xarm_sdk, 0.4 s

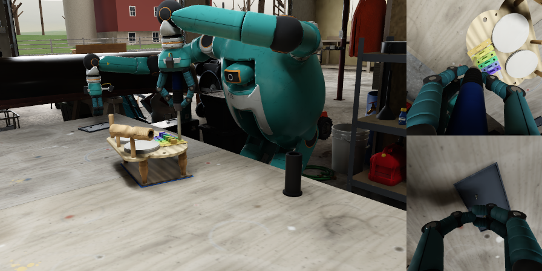R 495 -547 50, 0 0 -100, 21 98 0, 0, tips 0 -6 128, 12 4 130, -12 4 130. L 537 164 205, -5 0 -100, 69 -72 -3, 17, tips 0 18 145, 12 -18 146, -12 -14 147. Base. Camera 1105 1008 383, -59 -76 -26, -79 62 -3
right.set_servo_cartesian([494.7, -546.7, 50.1, 179.9, 0.2, 168.0])
right.set_gripper_position(0)
right.move_thumb(0.0, -5.7, 128.5)
right.move_index(11.5, 4.2, 129.8)
right.move_middle(-11.5, 4.4, 129.6)
left.set_servo_cartesian([537.0, 163.6, 205.1, -178.0, 1.7, 43.9])
left.set_gripper_position(113)
left.move_thumb(0.0, 17.7, 144.6)
left.move_index(11.5, -17.9, 145.7)
left.move_middle(-11.5, -14.5, 146.8)
base.move(0.0, 0.0, 0.0)

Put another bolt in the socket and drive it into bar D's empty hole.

right.set_servo_cartesian([496.8, -564.2, 44.1, 180.2, 0.1, 130.1])
right.move_thumb(0.0, -5.2, 128.0)
right.move_index(11.5, 2.9, 129.0)
right.move_middle(-11.5, 4.3, 129.8)
left.set_servo_cartesian([536.8, 163.5, 205.1, -177.9, 1.9, 44.0])
left.set_gripper_position(14)
left.move_thumb(0.0, -8.3, 131.6)
left.move_index(11.5, 9.0, 132.7)
left.move_middle(-11.5, 0.4, 140.8)
base.move(0.0, 0.2, 0.0)
